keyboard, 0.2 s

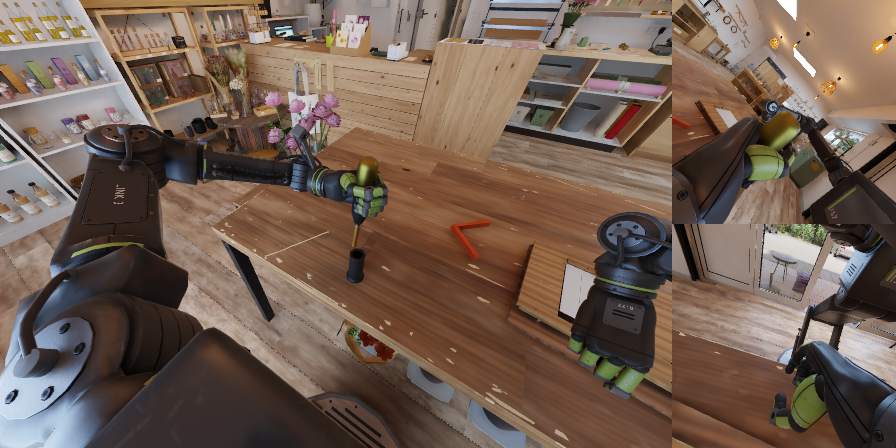R 445 429 93, 28 94 -21, -64 2 -77, 19, tips 17 23 107, 17 70 108, 6 44 74, -10 40 66, -21 39 59. L 68 245 281, 24 -7 -97, -96 14 -25, 0, tips 35 -64 103, 20 -35 73, 5 -34 73, -9 -29 70, -20 -28 68. Base. Head 31 45. Camera 542, 0 71 71, 100 0 0

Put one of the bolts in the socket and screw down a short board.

R> a1 x1 L> a1 B 1 -10 0.0
